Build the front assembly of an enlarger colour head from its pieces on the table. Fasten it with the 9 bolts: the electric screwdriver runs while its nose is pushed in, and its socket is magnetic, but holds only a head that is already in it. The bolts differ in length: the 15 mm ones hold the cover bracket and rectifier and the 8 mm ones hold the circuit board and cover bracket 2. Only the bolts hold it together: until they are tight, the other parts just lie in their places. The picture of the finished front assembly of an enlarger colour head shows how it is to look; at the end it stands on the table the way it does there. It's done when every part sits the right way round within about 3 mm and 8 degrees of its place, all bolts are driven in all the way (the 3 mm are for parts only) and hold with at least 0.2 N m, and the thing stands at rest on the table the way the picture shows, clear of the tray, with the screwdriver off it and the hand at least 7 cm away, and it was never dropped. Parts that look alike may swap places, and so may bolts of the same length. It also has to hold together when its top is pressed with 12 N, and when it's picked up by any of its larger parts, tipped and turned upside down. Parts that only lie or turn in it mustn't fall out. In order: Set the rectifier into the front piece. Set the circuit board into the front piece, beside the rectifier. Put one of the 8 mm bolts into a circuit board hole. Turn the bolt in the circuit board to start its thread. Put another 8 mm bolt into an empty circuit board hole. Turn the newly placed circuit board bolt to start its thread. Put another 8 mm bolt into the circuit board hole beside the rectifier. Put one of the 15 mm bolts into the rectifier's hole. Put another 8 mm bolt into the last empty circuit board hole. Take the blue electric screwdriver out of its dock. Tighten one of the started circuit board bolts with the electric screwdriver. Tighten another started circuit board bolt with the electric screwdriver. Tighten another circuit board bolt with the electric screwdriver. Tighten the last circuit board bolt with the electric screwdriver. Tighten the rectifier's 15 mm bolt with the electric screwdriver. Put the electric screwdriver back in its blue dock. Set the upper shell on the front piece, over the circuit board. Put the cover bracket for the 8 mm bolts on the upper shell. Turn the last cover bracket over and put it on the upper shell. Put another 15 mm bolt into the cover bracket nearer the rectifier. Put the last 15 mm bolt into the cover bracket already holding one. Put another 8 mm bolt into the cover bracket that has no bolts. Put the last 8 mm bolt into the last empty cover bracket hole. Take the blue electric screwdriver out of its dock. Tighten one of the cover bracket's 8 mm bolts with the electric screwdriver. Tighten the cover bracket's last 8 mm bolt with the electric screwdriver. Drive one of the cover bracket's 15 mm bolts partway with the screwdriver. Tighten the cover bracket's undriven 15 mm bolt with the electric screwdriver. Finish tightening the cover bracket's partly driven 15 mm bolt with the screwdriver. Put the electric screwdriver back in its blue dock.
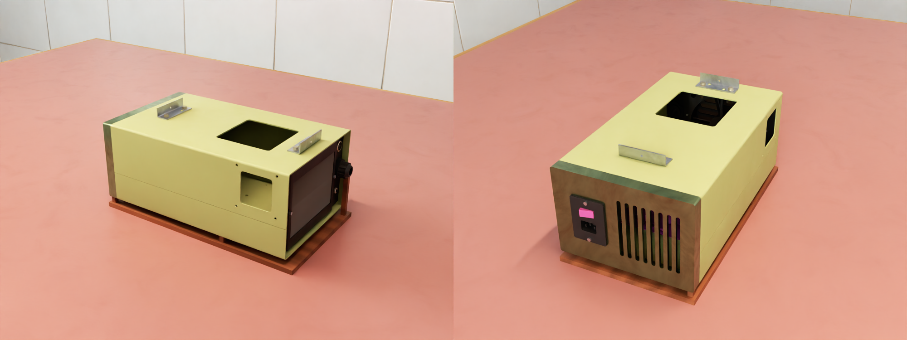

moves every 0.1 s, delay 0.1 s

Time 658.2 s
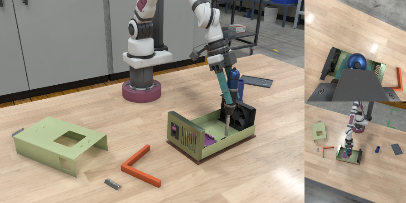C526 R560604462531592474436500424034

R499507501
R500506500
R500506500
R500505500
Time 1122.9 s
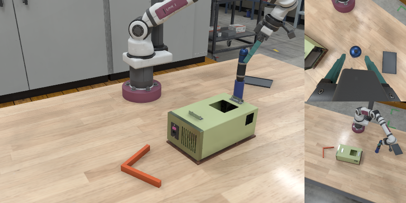C526 R591598547462591518543500590062

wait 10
R500501500
R499504500
R497508501
R494515502
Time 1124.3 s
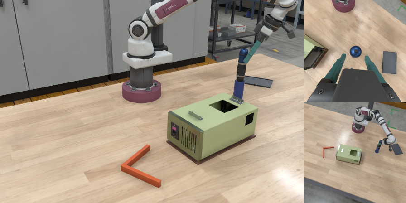C526 R591599547462591518543500590062

R492520503
R490524504
R490523504
R492518504
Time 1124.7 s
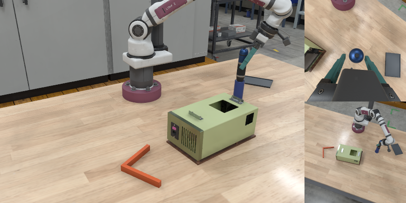C526 R587608549462591518543500590062

R496511502500500500460
R498505501500500500460
R499501500500500499460
R500500500500500499460
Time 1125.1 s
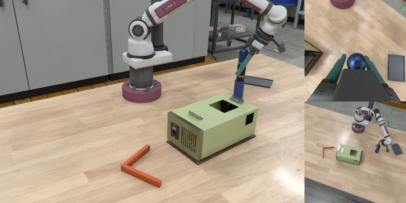C526 R586612549462591518543500590044

R500500500500500500464
R500500499
hold
hold
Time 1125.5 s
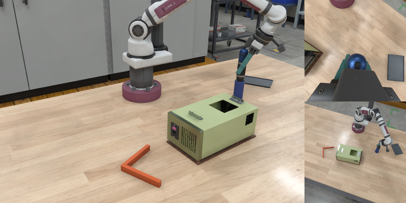C526 R586612550463591519543499590034

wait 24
R500499499
R500494500
R500487500
R500473501
R500461500
